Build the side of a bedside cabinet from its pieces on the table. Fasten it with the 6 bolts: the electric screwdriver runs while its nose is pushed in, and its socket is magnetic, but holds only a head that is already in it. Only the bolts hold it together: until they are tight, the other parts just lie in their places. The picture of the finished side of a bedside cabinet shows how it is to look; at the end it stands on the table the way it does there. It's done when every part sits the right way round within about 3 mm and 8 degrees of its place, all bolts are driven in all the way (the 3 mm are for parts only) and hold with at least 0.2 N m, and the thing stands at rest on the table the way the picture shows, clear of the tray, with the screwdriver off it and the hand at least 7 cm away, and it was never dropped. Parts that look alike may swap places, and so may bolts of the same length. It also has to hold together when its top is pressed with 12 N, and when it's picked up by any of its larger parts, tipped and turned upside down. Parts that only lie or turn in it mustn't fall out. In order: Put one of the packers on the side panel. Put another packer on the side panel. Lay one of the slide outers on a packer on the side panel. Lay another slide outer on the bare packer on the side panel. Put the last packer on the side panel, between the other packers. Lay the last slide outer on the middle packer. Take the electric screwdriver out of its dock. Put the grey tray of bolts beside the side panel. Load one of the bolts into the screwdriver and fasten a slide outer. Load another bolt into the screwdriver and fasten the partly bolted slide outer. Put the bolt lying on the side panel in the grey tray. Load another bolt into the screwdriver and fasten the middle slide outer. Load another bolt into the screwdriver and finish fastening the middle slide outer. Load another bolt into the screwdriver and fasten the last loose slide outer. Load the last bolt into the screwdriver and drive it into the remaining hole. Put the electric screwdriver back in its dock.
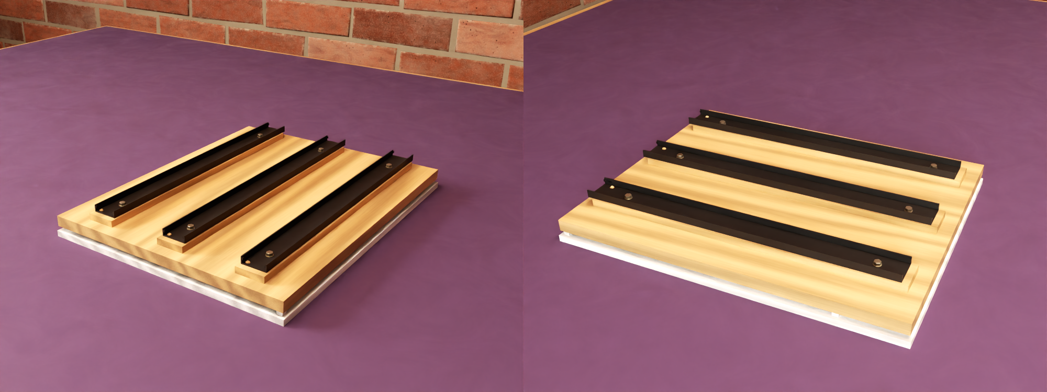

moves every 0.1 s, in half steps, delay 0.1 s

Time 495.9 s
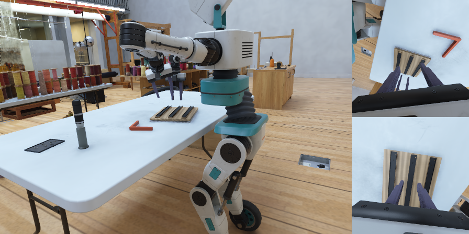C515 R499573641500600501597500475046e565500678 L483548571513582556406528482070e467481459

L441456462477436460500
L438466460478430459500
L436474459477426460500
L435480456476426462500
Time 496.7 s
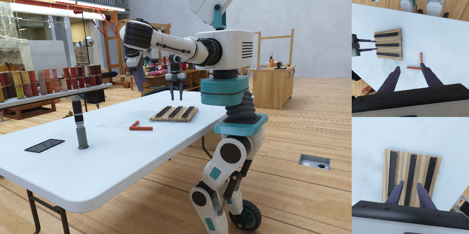C515 R499574641500600501597500475046e565500678 L454535552511590541500542409070e472481452

L433482457480420471500
L434482455479420473500
L435482456480418476500
L435480456481418477500
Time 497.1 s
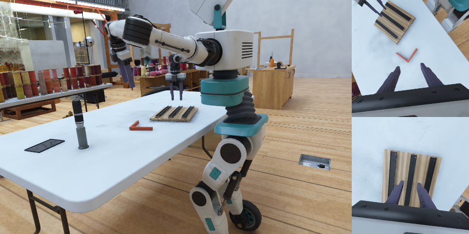C515 R499573641500600501597500475046e565500678 L440531541509594533561521424070e471478454

L435480456482418480500
L434480458481416481500
L433480457483416482500
L434482455483416485500
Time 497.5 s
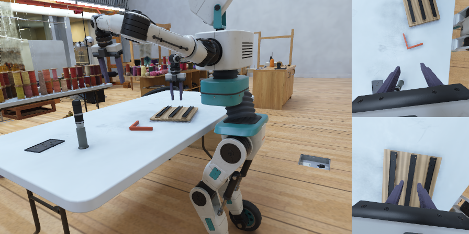C515 R499573641500600501597500475046e565500678 L426526531506597524597500475070e470474458

L435484456484416488500
L435482456483414490500
L435488456485414491500
L434498455485414493500
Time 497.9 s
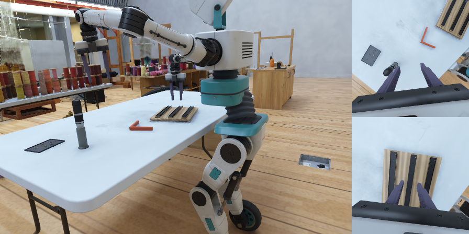C515 R499573641500600501597500475046e565500678 L412522521503599516591491540070e467470464

L434514455484414495500e480504537
L433530457485416498500
L452528471489442498500
L479512488496476500500
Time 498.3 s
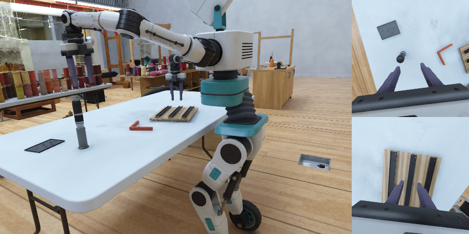C515 R499574641500600501597500475046e565501678 L398526511501600506549494587070e463470473

hold
hold
hold
L493504496499492502500
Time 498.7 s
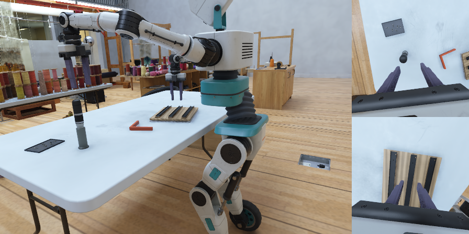C515 R499573641500600501597500475046e565501678 L397527511501600505544495590070e462470475

L477518484496468502500
L463530476493452500500e483518520
L469526479493460500500
L479516488496474500500
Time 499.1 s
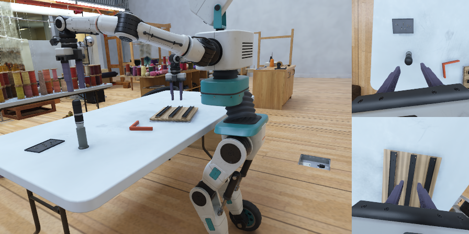C515 R499573642500600501597500475046e565500678 L392531507500600501521499598070e460472477

L492506493497488501500
hold
hold
hold
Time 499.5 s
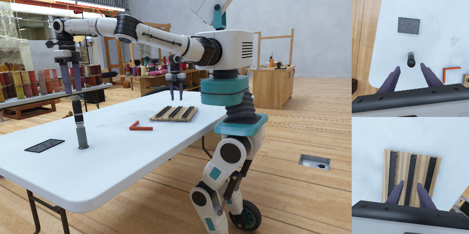C515 R499574641500600501597500475046e565500678 L390532506499600500513500599070e459473479

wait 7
L500502500500500500497
L499506502
L498514503500500500491
L500524504
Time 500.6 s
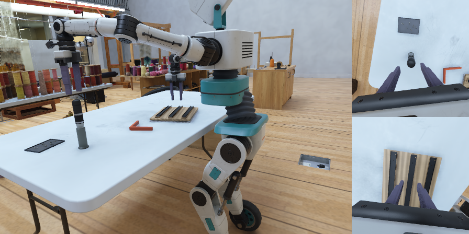C515 R499573641500600501597500475046e565500678 L390533506499600500513501599070e459473479

L501536503502500501487
L500546500
L499554502500500500497
L499556502
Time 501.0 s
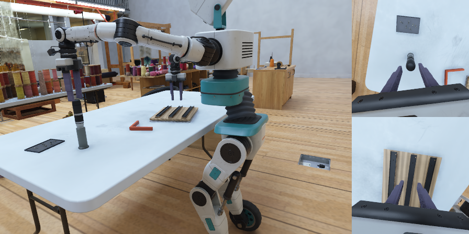C515 R499573641500600501597500475046e565500678 L390542507499600500513500599054e458476477

L500556500
L500556500
L500556500500500500496
L500556500
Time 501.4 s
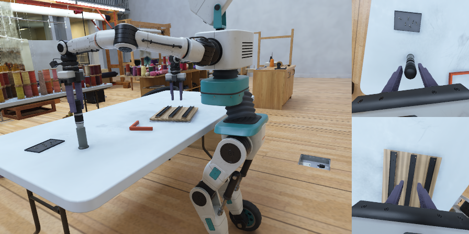C515 R499573641500600501597500475046e565500678 L390554507499600500513500599050e457481476

L502554501
L502548501
L500540500
L498528499
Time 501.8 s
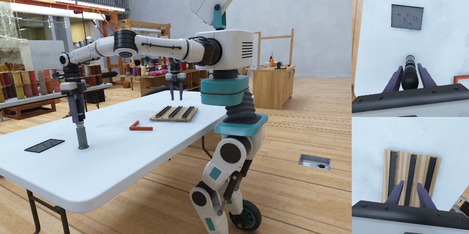C515 R499573641500600501597500475046e565500678 L391566507499600500513500599050e457485476

L500518500
hold
hold
L500500500500500500460
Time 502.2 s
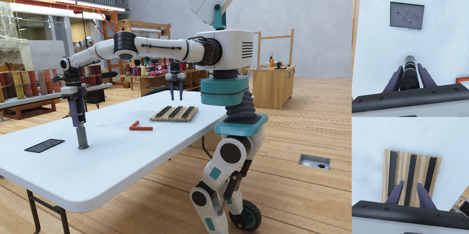C515 R499573641500600501597500475046e565500678 L390569507499600500513500599050e456487477

hold
hold
hold
L500500500
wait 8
L500492500
L500482500
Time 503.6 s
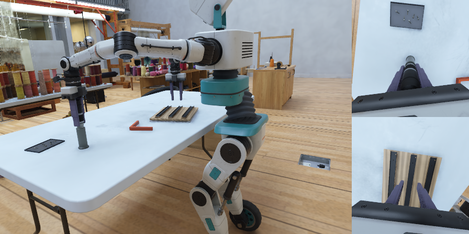C515 R499573641500600501597500475046e565500678 L390569507499600500513500599037e456487477

L500462500
L500444500
L500432500
L502426501
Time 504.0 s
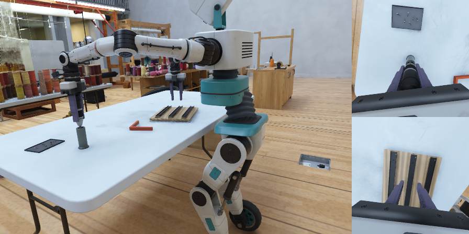C515 R499573641500600501597500475046e565500678 L390562507499600500513500599037e457485476

L502422501
L502420501
L500428500
L500440500
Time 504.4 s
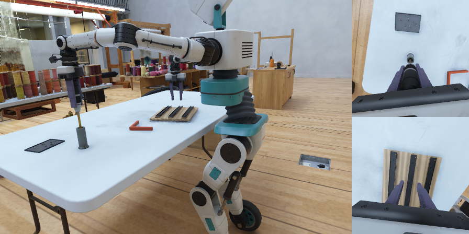C515 R499573641500600501597500475046e565500678 L391546507499600500513500599037e458479476

L500456500
L500470500
L500482500
hold
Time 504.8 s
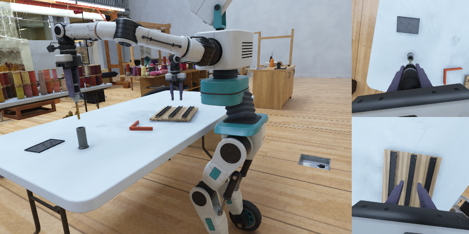C515 R499573641500600501597500475046e565500678 L391536507499600500513500599037e458476478

hold
hold
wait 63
R502500501500498500510 L503496502
R509498508500490500500 L511496504500504500500
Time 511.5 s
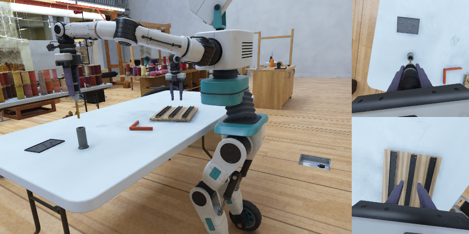C515 R499573641500600501597500475046e565500678 L390535507499600500513500599037e458475478

R520498517500478500520 L522494511500508500500
R535498528500462500500 L537490520500516500500e516490474
R546496540500448500510 L552488529500522500500
R557494549500436500500 L564486537500526500500
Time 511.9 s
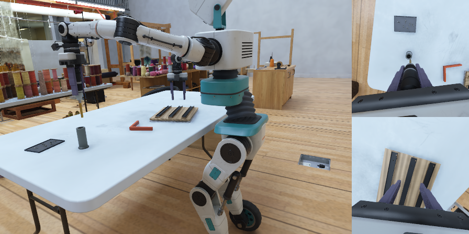C515 R504573645500600501600500492066e570500679 L395535509499600500520501598037e460474474

R565494555500428500510 L572484539501530498500
R568494558500424500500 L576482541501532498500
R568492558500422500511e583488506 L577484542501532498500
R569492556500422500500 L577484542501532498500e513492487
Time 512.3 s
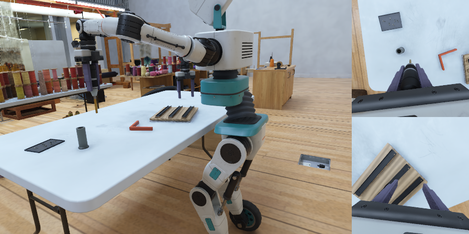C515 R517572657499600500590500544086e588499683 L410532518498600500541501591037e464474467

R569494556501422498510 L577484539501532498500
R568494558501422498500 L578484540499532497500
R567494559500422500510 L577484542499532497500
R568494558500422500500 L576486541501534498500
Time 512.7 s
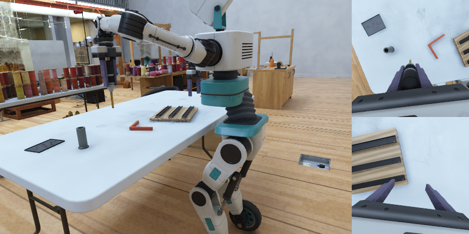C515 R532570670499600500549500587107e606498682 L427529526498600500562501578037e466472464

R566494556501426498500 L574486540501532498500e501484505
R559494550501434498500 L567488536501528498500
R550496542501444498500 L554490530501522498500
R535496531500460500500 L536492522501516498500
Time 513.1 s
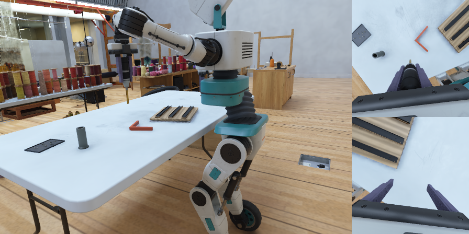C515 R547569682499600499496501600117e622497677 L443527535499600501579501561037e466470465

R521496520500474500500 L522494513501510498500
L512496507
R503500502501498498500 L503496502500502500500
hold
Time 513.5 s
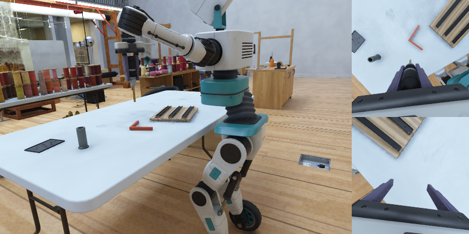C515 R552568686499600499474501597117e626497675 L448526538499600501584500554037e466469467

hold
hold
B498500502
R494500499500498500500 L499498495500498500500 B492500508
R483500497500496500500 L501498482500496500500 B482500517
